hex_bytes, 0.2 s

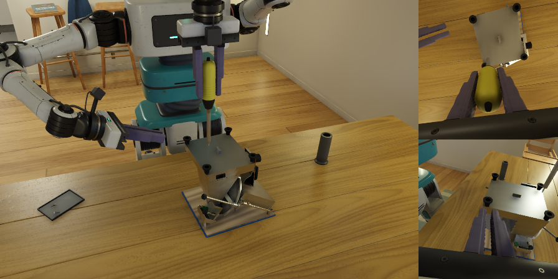R -138 514 831, 78 43 45, 50 0 -87, 9. L -1 351 776, 1 100 0, 95 -1 31, 34. Base. Camera 753, 0 53 85, 100 0 0

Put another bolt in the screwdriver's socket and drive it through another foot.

65D72869D80A6427FFEC86F07968D1800800800D05800800800
